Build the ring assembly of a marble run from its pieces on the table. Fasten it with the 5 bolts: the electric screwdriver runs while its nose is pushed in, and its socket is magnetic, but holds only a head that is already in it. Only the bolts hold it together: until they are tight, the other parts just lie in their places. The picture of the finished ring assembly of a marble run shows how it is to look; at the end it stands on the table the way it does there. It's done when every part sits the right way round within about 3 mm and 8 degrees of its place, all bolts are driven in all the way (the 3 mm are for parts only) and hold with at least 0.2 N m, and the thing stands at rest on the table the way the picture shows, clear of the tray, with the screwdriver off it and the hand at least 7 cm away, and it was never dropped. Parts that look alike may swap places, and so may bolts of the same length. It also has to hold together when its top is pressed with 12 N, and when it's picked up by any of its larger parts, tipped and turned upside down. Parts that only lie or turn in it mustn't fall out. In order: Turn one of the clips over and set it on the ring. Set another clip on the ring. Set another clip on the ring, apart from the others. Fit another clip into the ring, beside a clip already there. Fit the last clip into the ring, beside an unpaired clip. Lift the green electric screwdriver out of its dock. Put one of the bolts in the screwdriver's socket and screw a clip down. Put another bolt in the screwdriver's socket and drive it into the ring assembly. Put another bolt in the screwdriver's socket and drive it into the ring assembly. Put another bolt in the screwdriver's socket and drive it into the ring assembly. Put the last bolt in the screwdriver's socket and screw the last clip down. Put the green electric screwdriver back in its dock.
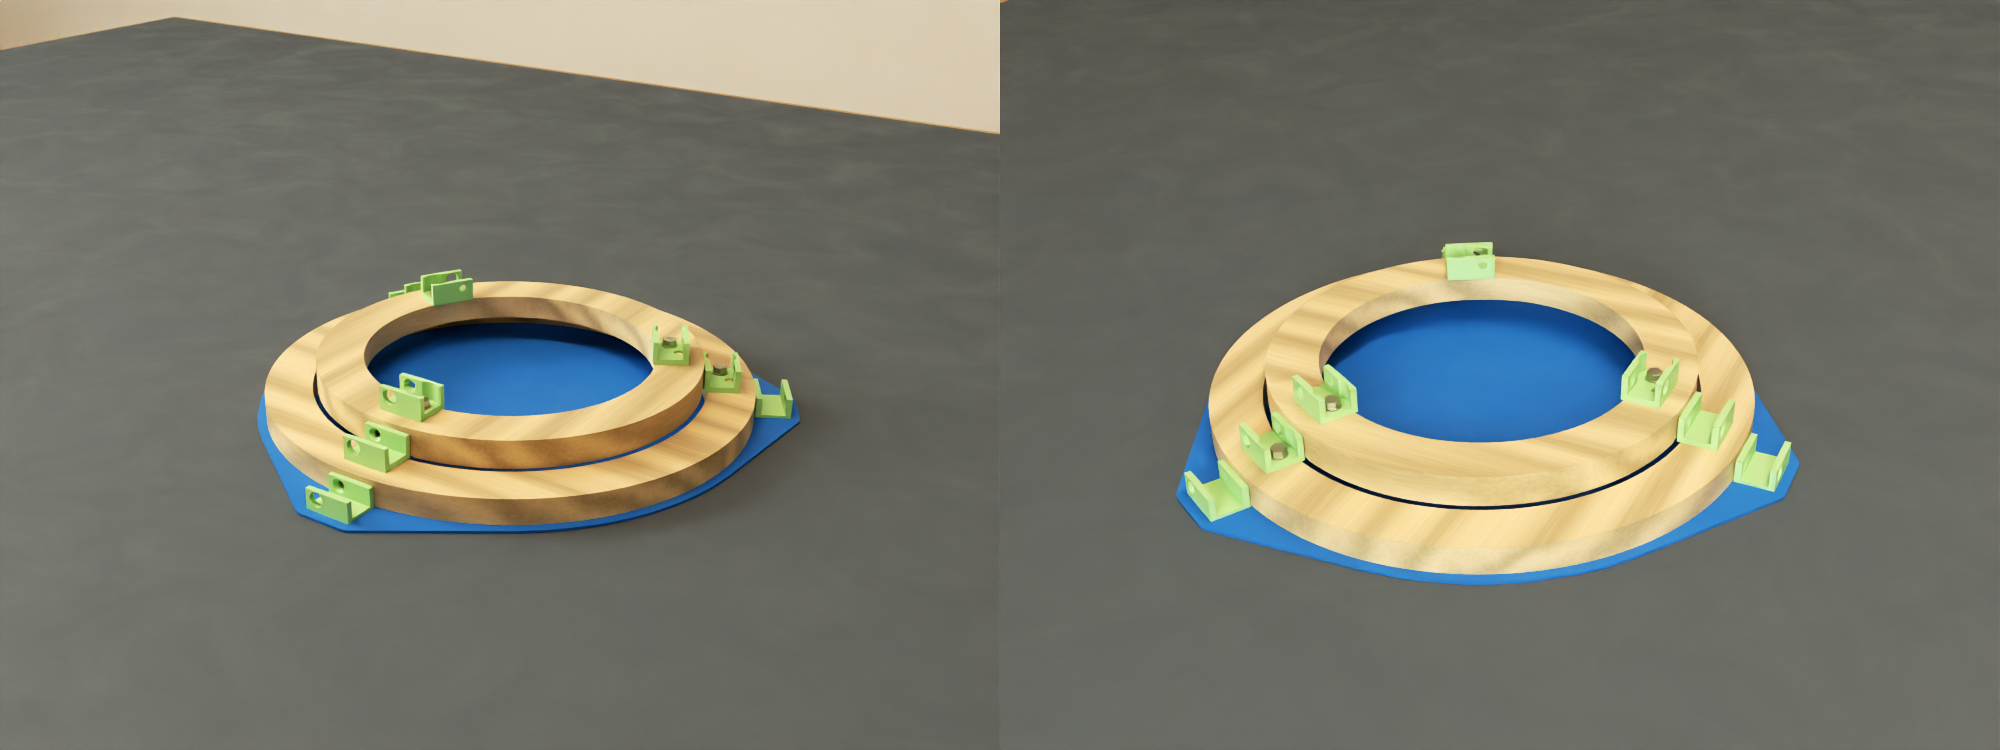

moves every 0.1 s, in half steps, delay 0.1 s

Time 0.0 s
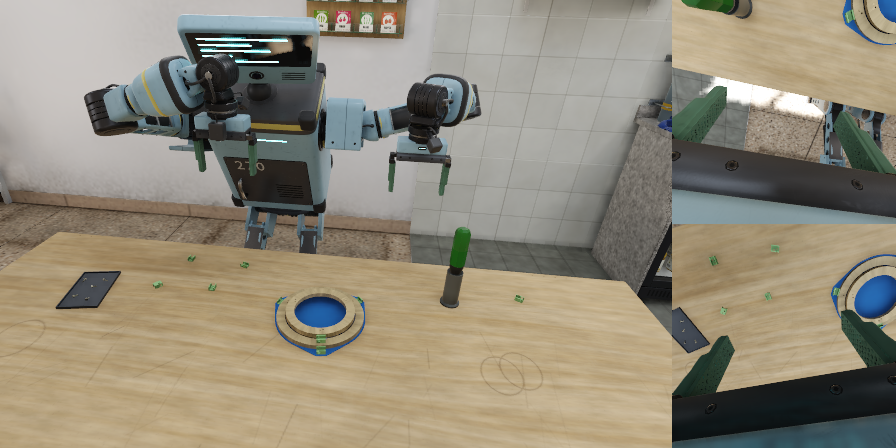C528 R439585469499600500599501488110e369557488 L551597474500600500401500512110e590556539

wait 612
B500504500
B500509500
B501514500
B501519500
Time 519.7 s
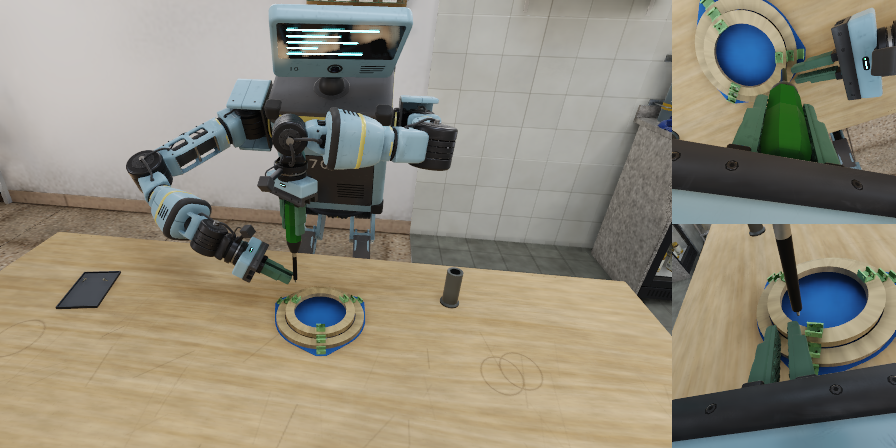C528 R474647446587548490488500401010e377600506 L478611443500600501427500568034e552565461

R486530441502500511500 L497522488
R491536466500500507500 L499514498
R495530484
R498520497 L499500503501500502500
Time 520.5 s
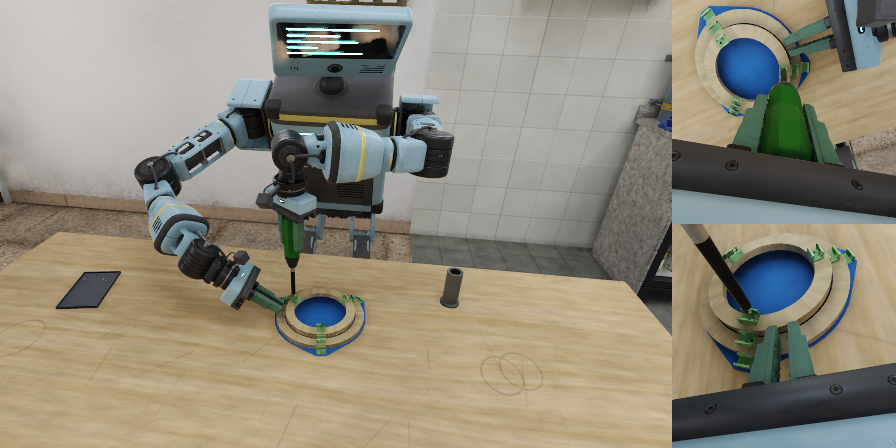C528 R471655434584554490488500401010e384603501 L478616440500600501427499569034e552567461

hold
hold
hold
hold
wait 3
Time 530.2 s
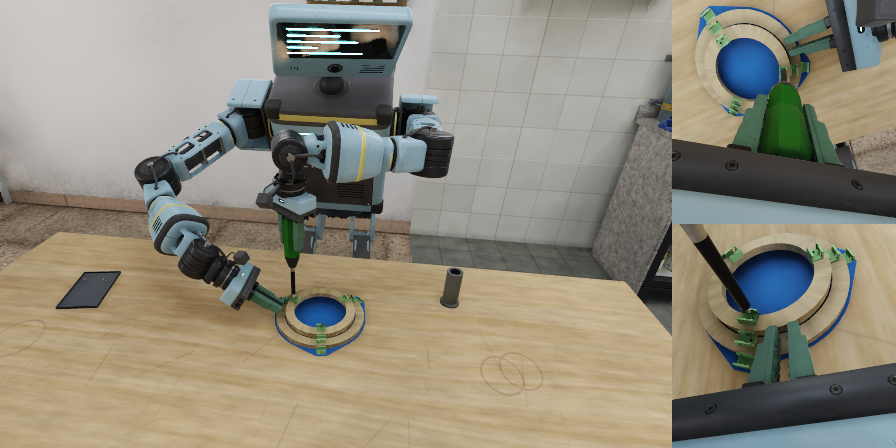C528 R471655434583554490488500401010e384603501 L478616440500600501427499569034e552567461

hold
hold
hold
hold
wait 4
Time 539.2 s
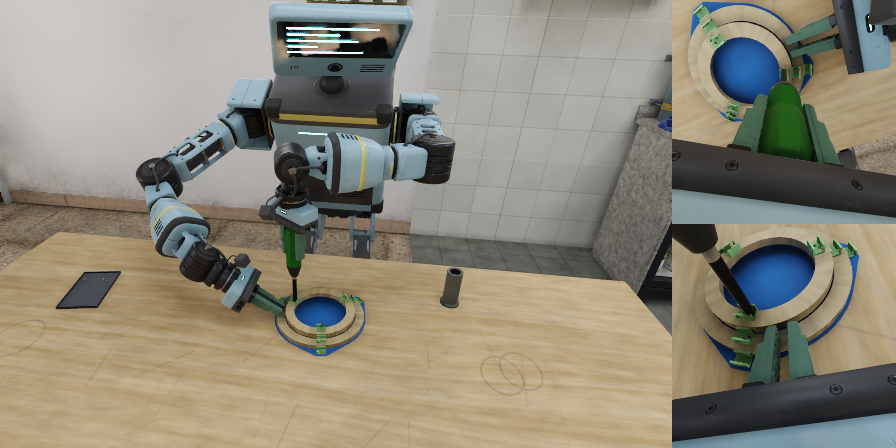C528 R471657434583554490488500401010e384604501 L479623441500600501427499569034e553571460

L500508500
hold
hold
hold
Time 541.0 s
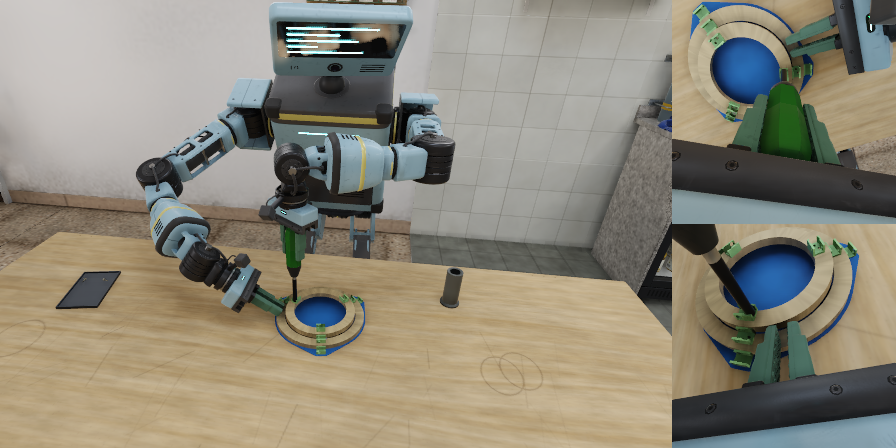C528 R471657434583554490488500401010e384604501 L479623441500600501427499569034e553570460

L500482500
L500462500
R498504501 L500448500
L500456500e498472504
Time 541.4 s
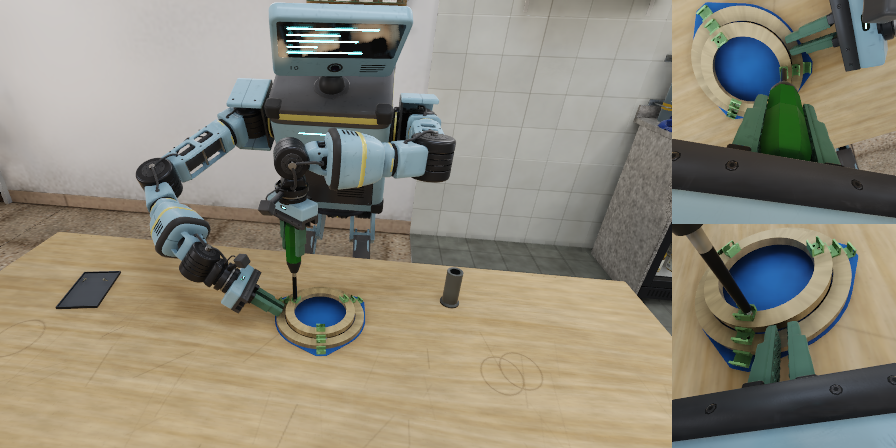C528 R471657434583554490488500401010e384604501 L479617441500600501427499569034e553567460

L500468500
L499482498
hold
L500498500
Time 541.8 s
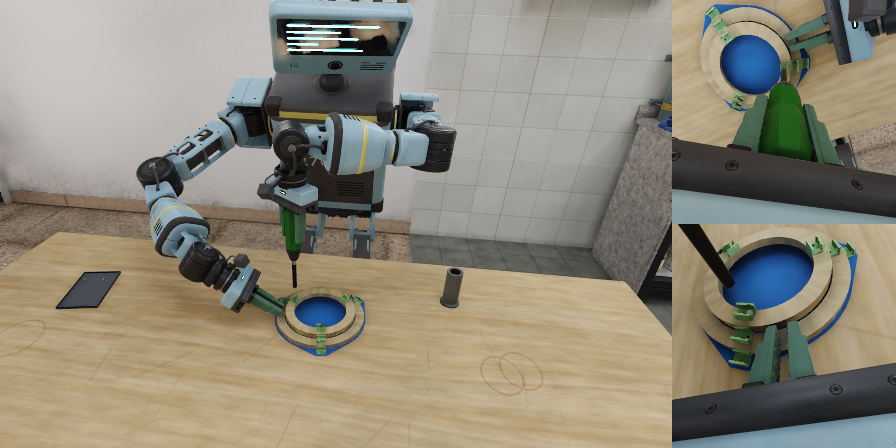C528 R471657434583554490488500401010e385604501 L479612441500600501427499569034e553564461

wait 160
R501500502
R498496501
R492484502
R480472502
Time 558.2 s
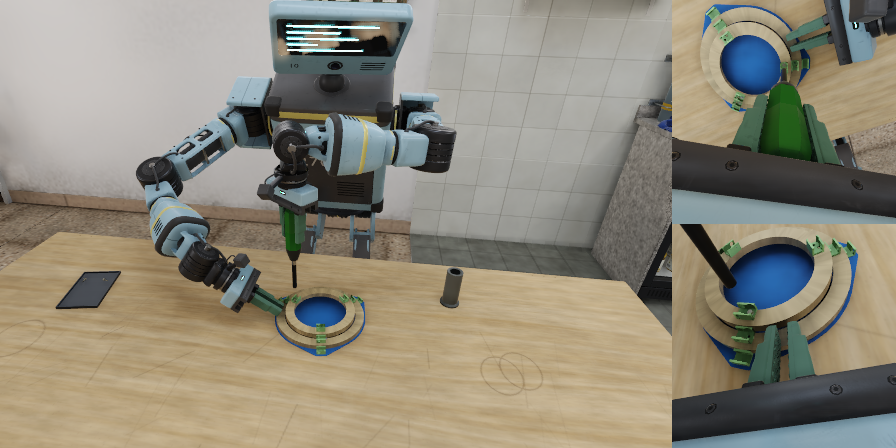C528 R470656435583554490488500401010e384603501 L479612441500600501427499569034e553565461

R457464507
R435460508
R418460512507506500500
R414468516520514502500
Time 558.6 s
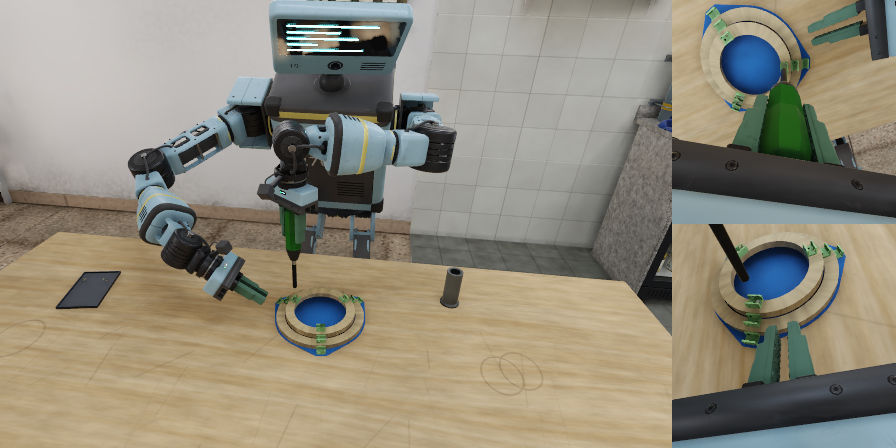C528 R457648436583555490486502401010e375597508 L479612441500600501427499569034e553564461

R409480519538526505500
R405490524554536505500e462456534
R402496526564548506500
R404502527569554510500
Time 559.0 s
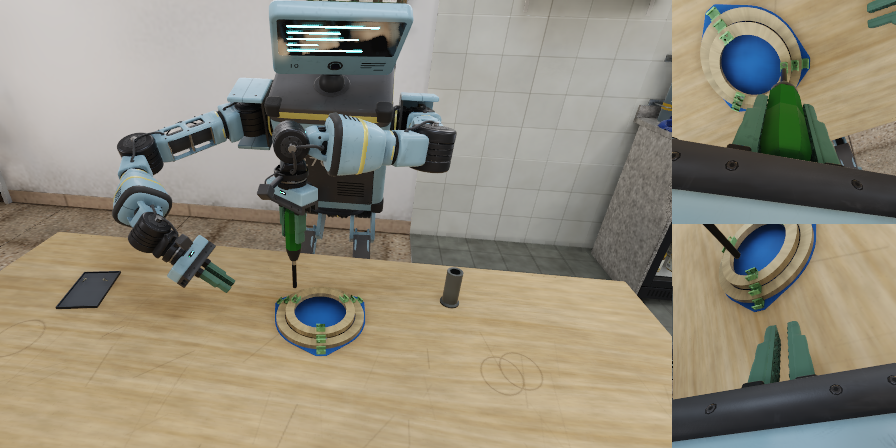C528 R436645441578562490460537416010e367589516 L479612441500600501427499569034e553565461

R405504529569558510500
R405506529566560509500
R405506529566564509500
R405506529564566510500
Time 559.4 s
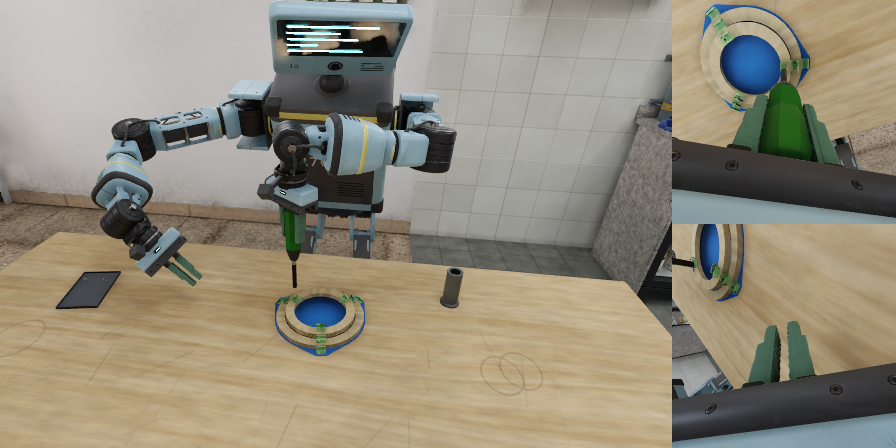C528 R415646447568573491429563470010e361582524 L479612441500600501427499569034e553565461

R404506530560566511500e485472530
R404504530557568510500
R405502529556572511500
R404504530554574512500
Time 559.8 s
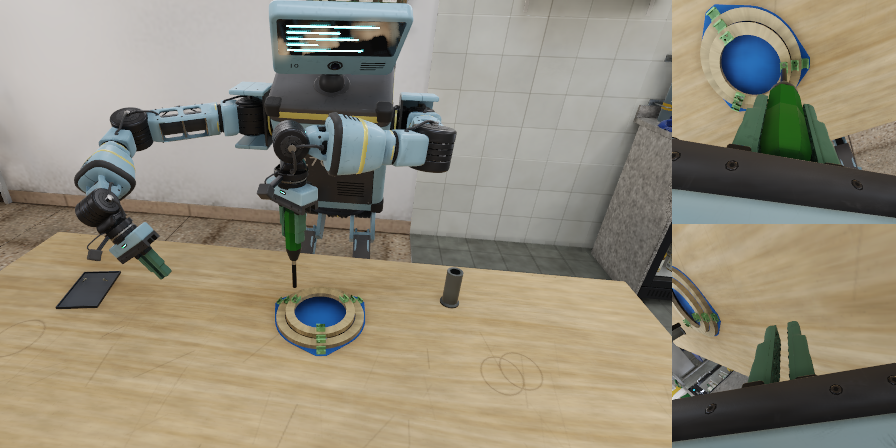C528 R394647454557582492426555538010e358577531 L479612441500600501427499569034e553565461

R404504527551574511500
R404504527548576511500
R405504529545578513500
R404504527543578514500e497486514
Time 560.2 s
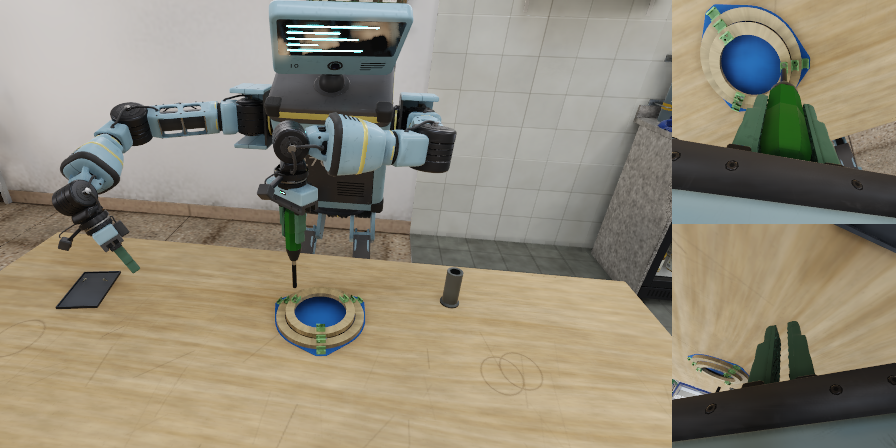C528 R372648460545589494461526588010e357575537 L479612441500600501427499569034e553565461

R410512526538576512500
R421520524531570512500
R444530519521550508500
R467536511512528504500
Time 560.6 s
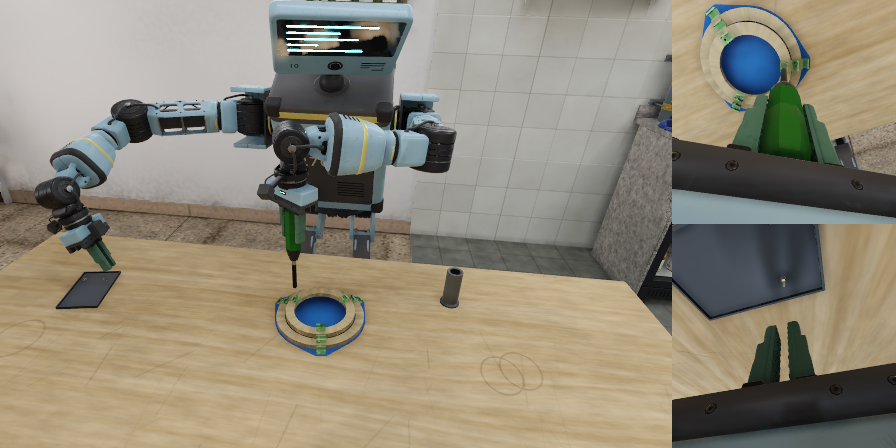C528 R355652465535593495509502600010e356574538 L479612441500600501427499569034e553565461

R488532503505512501500
R497520499
R500508500
R500502500
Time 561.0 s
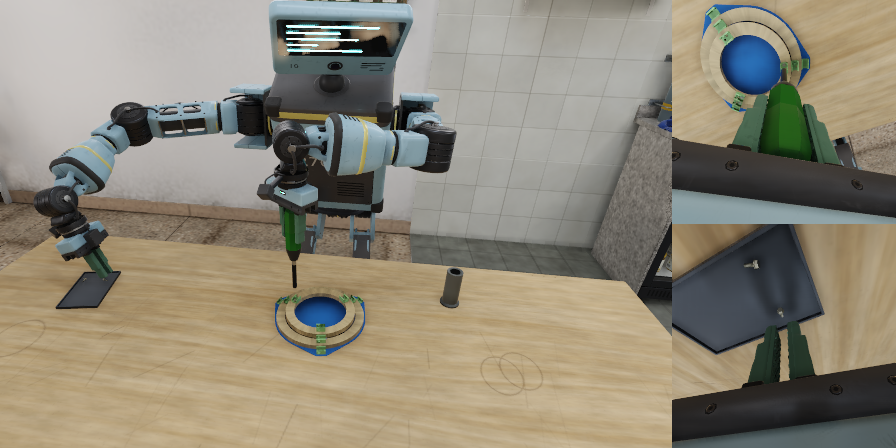C528 R353657465534594495514499599010e357576536 L479612441500600501427499569034e553565461

hold
hold
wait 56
R500500500500500500503
R500504500500502500503
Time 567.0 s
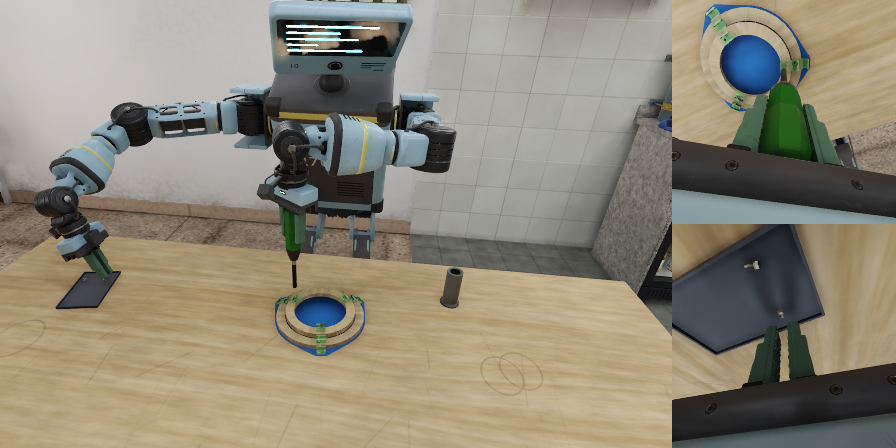C528 R353657465534594495514500599013e357576536 L479612441500600501427499569034e553565461

R500508500500504500495
R501510502
R501512502500502500500
R502514499
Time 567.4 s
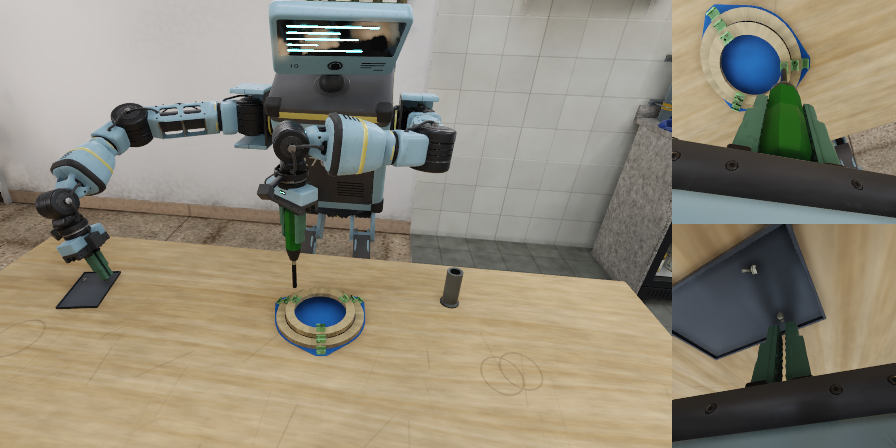C528 R353659465534594495516500599006e357577536 L479612441500600501427499569034e553565461

R502512499
R500508500
hold
hold
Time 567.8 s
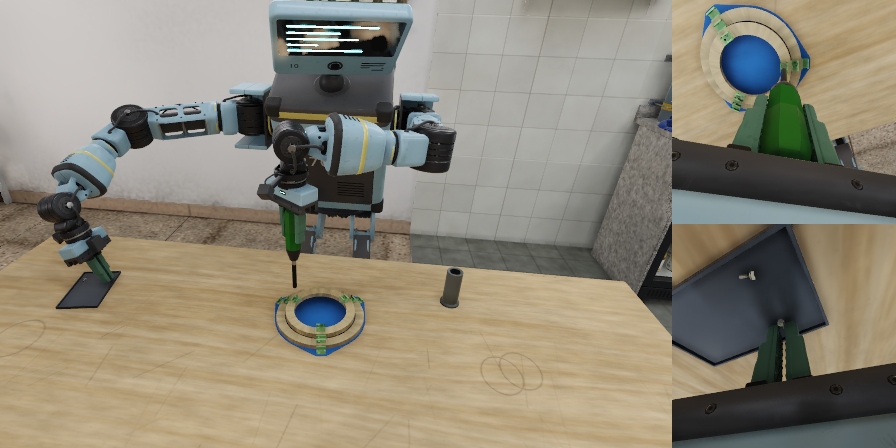C528 R353661465534594495516500599006e357577535 L479612441500600501427499569034e553565461

R500502500501500502494
hold
R501500502500500500500
hold
hold
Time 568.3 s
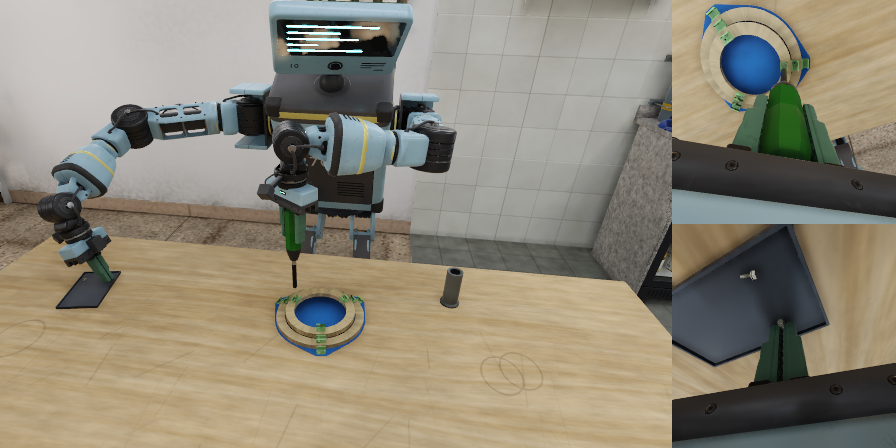C528 R354661465534594495516499599002e357577536 L479612441500600501427499569034e553565461

hold
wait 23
L499496503
R500492500 L500494512
R500482500 L501488525
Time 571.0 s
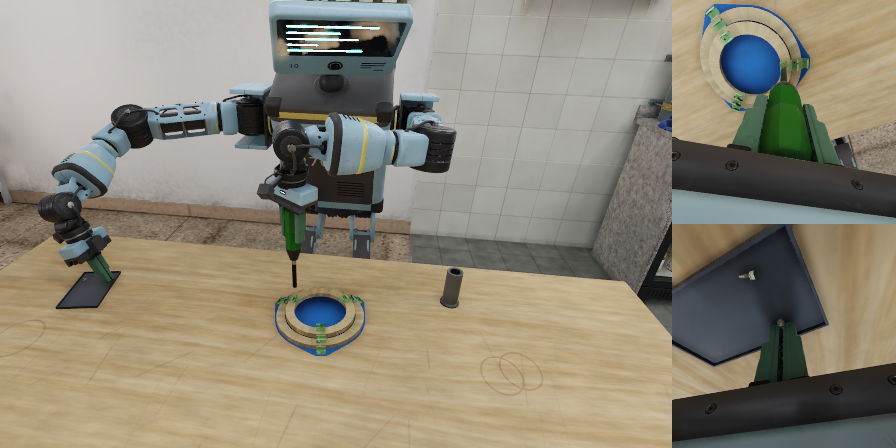C528 R354660465534594495516499599002e357577536 L479611442500600501427499569034e553564461

R504466500497498499500 L501478548500502500500
R514454501496490498500 L501470572
R540452504488470496500 L501466583500502500500
R566460505480452493500 L501466583e505476504
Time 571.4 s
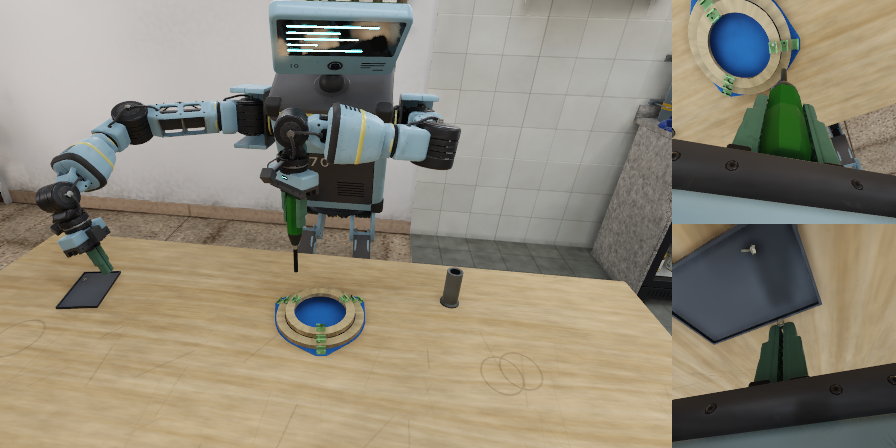C528 R358652465536593494506504600002e356575540 L479606456500600500428500570034e555562461

R586474504473438490500e496492521 L501476576502502499500
R600490503468430489500 L501490560e498488501
R605502507465428488500e497512514 L502504534
R604492503461428489500 L500500512
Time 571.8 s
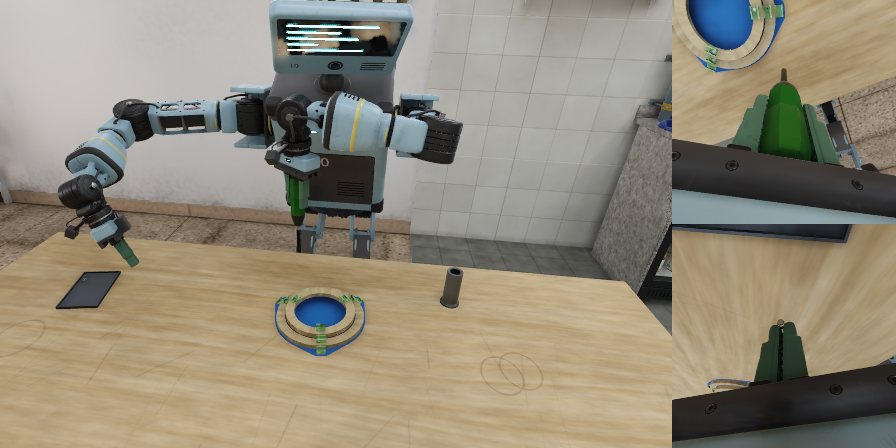C528 R379649467546589494458528586002e355575544 L479604469500600501429500570034e555559461

R604494503459430490500
R605498505456430489500
R603496504453432488500 L499498498
R601500505452436489500
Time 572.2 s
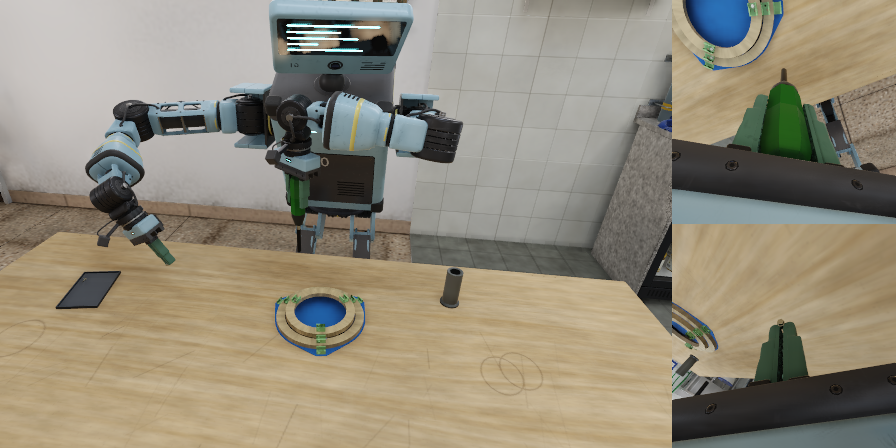C528 R402647468557582493426554540002e355576543 L479604469500600501429499570034e555559461

R603498504450436490500
R604496506448438491500e504504476
R604498506445438491500
R601496505445440491500
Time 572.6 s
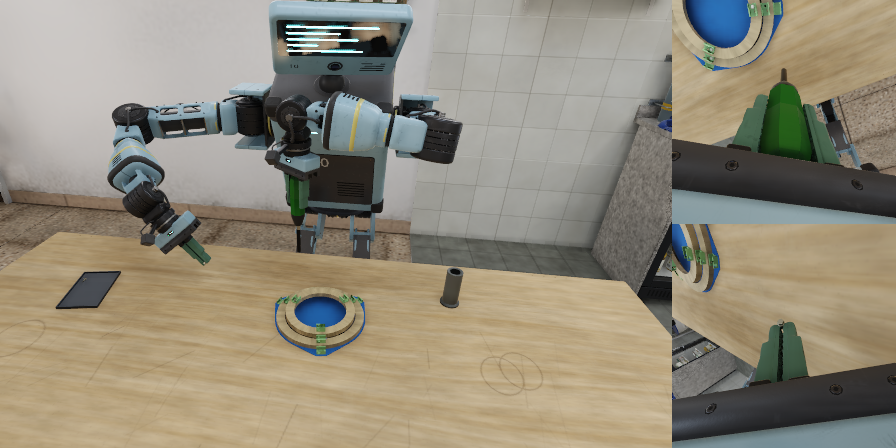C528 R425647469566575491426563478002e356578538 L479605469500600501429499570034e555560461

R602496507443442490500
R601498505441444491500
R603496504438446490500
R602496502438450490500
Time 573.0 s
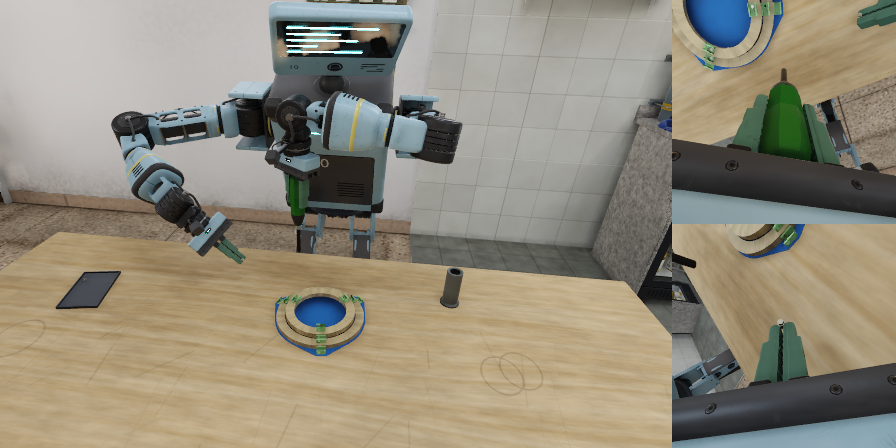C528 R448646470575565491452545425002e359583530 L479604469500600501429499570034e555560461

R598496504440454494500e523524453
R594496505445458493500
R583496502455468494500
R570500500467478496500
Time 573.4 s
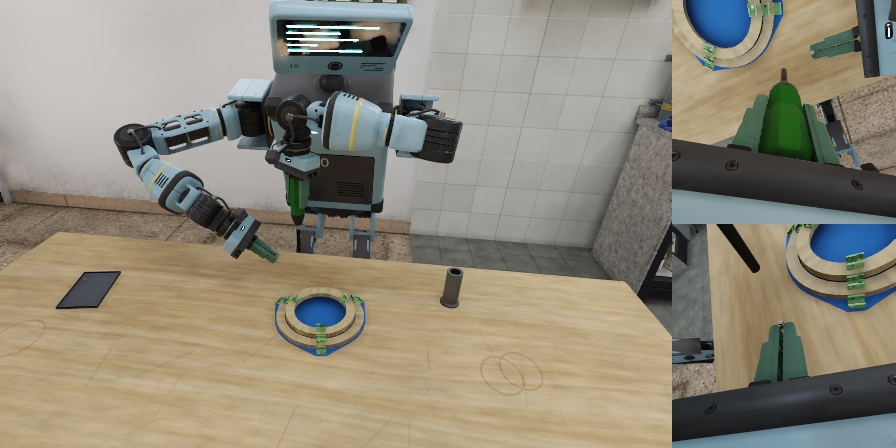C528 R468646471581557490481510402002e365589520 L479604469500600501429499570034e555560461

R557498498480486498500
R544498499490494499500
R528500500e516494476
R516500500
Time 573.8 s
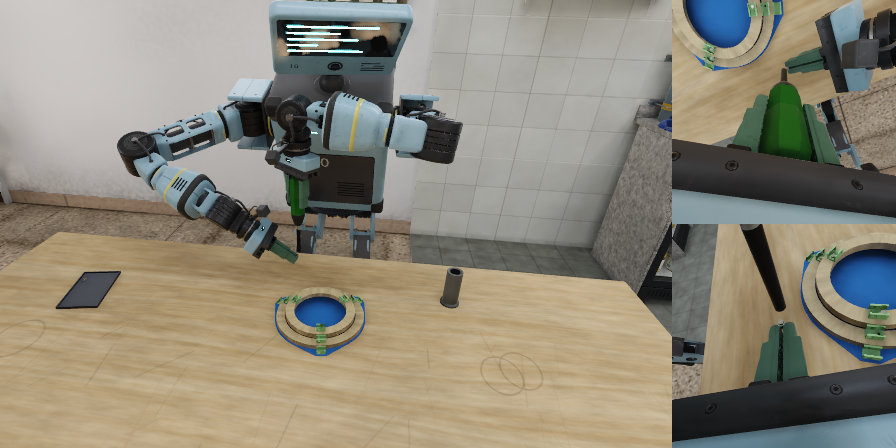C528 R479645471583555490488501401002e370590512 L479604469500600501429499570034e555559461

R506500499
R502502499
hold
hold
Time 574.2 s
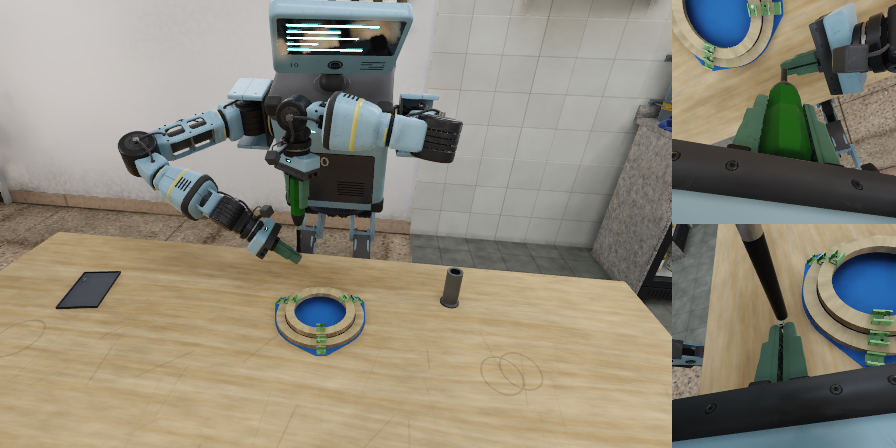C528 R480645471583555490487501401002e370589511 L479604469500600501429499570034e555559461

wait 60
L501500502
L504504502
L504510502500498500500
L505512504
